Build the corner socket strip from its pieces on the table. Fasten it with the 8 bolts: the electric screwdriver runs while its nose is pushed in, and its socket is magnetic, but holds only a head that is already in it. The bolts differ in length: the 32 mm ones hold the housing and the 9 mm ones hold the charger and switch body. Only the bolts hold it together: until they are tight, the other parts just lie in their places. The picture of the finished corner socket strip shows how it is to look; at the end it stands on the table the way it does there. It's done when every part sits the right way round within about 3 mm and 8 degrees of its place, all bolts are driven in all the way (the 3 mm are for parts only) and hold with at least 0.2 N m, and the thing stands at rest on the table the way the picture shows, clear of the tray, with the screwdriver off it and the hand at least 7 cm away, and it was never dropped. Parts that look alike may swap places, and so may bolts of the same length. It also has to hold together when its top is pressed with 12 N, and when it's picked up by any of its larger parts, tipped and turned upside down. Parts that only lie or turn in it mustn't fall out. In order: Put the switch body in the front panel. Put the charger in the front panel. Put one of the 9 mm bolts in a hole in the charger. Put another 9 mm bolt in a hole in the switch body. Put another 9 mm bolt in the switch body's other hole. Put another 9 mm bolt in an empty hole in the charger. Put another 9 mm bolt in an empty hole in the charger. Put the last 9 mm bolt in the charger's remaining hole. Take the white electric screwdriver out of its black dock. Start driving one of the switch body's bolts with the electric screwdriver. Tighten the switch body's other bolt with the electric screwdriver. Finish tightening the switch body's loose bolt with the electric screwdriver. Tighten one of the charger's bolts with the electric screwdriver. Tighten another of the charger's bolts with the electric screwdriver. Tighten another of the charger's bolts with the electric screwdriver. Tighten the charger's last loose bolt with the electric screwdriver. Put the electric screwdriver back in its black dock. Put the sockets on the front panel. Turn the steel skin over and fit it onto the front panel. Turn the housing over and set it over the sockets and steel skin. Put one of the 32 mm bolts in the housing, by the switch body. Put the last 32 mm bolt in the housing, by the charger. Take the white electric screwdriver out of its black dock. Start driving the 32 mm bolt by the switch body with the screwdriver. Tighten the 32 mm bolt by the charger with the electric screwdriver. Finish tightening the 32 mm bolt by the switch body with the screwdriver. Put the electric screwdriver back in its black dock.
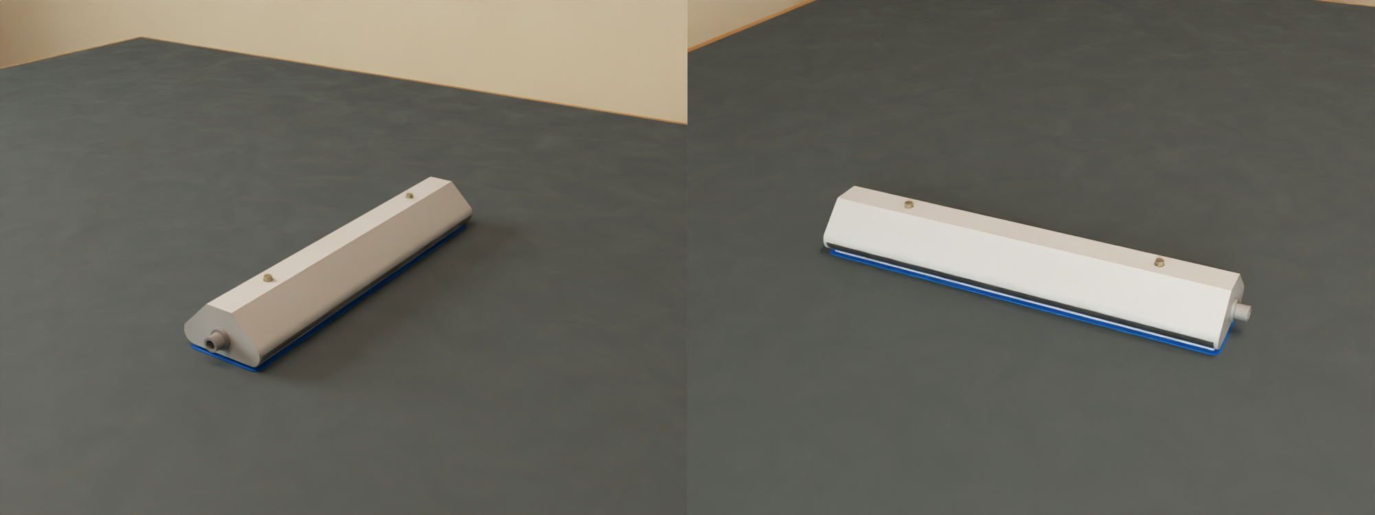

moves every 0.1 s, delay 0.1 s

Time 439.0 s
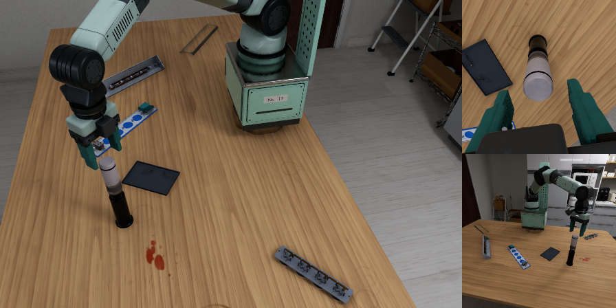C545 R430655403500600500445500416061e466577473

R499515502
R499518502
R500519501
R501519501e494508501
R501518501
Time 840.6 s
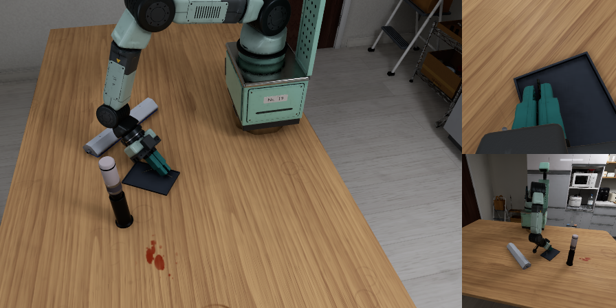C545 R454713445561571465450500414006e452599478

R491484497499501507500
R485487495499502511500
R479490494499502514500
R476492493498502517500
R474493494498503518500
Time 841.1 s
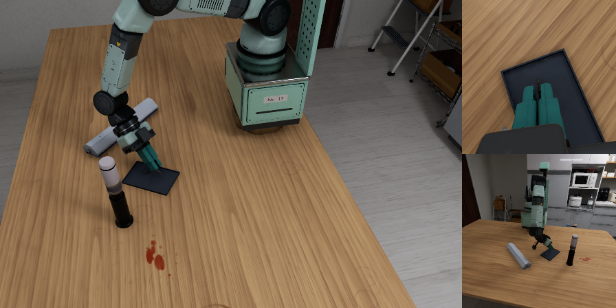C545 R447706443547580462448490415006e456589478

R474493496499503518500
R473492498501503518500
R474493500502503518500
R473494502503503518500
R472495504504503518500
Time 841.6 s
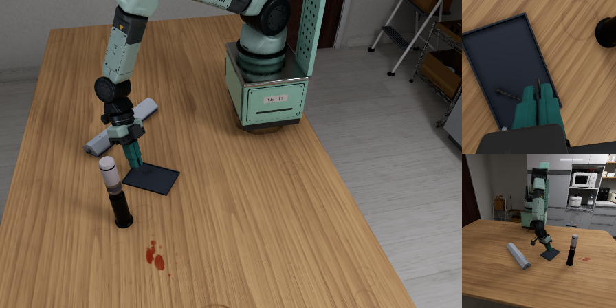C545 R432702442516591461450473417006e460579480

R472495507505502517500
R472495510506502516500
R472495512507503516500
R473496514508503516500
R475496517509503515500
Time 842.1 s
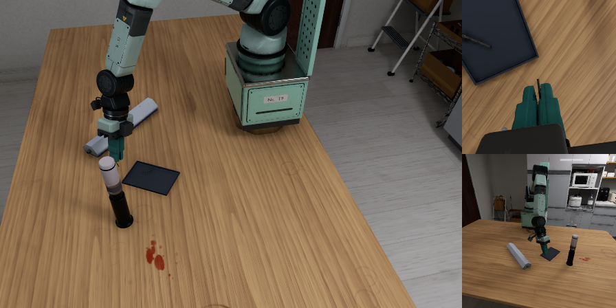C545 R417700447486595471456468416006e464574479

R477495520510503515500
R479494521512503514500
R481494522513503513500
R484495523513503512500
R486496526514504511500
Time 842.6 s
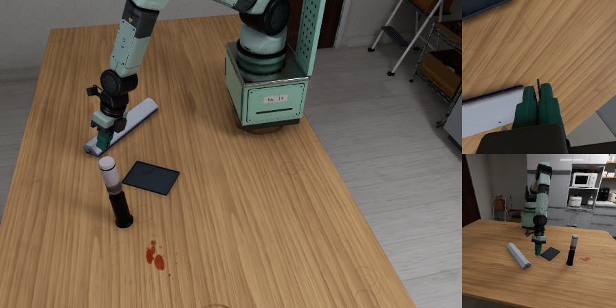C545 R406697458461592493459475412006e469573474

R489496526515504510500
R491495526516503509500
R491495527516503509500
R492496527515504508500
R494501523513503507500
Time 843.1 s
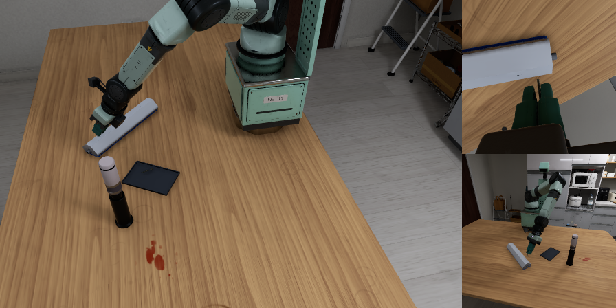C545 R400695473446582520456493410006e485585452

R496506518511502505500
R498511511506501503500
R499513505
R499509502
hold
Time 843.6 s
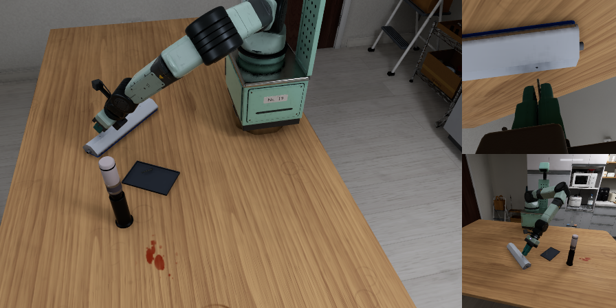C545 R399699480442575531454501411006e492601443

hold
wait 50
R501501500
R501504500500501501500
R501506500500501502500
R501505499
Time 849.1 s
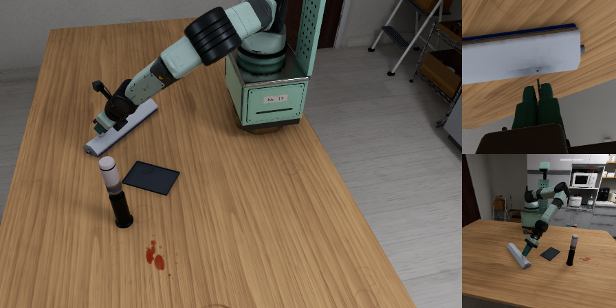C545 R399700479442575531453501412006e492602443

hold
hold
hold
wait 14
R500502500
R500504501
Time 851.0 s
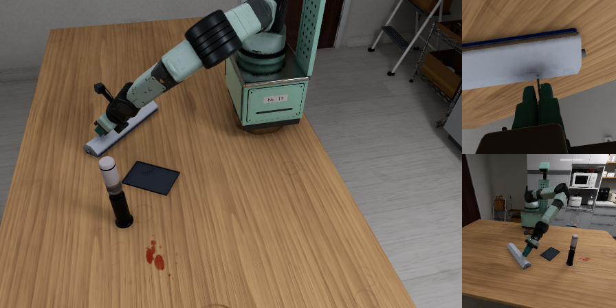C545 R399701479441574531453500412006e492603442

R500504501
R500503500
hold
hold
hold
hold
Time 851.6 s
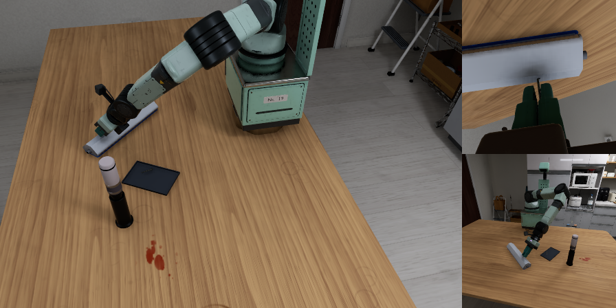C545 R399702479441574531453500412006e491603442

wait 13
R501502499
hold
R502502500
R501502501
hold
R499500501
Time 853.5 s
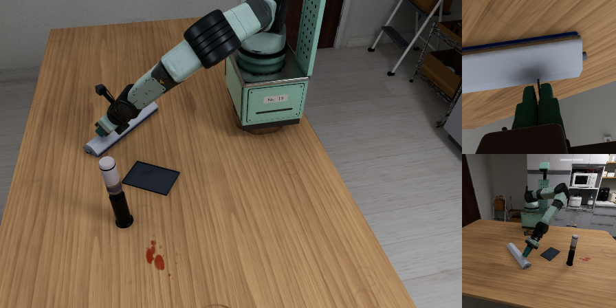C545 R399702479441574531453500412006e491603443

R498499501
R498499500
R499500499
R501500498
hold
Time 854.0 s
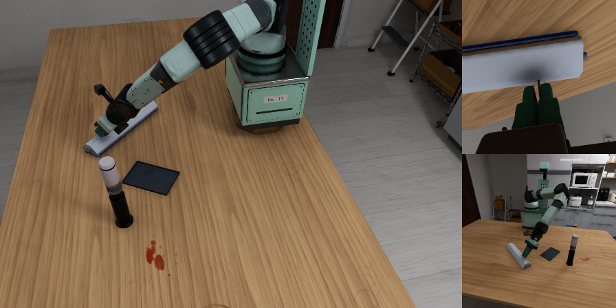C545 R399702479441575531453500412006e491604443

R501500500
hold
R501500501
R500500501
R498501501
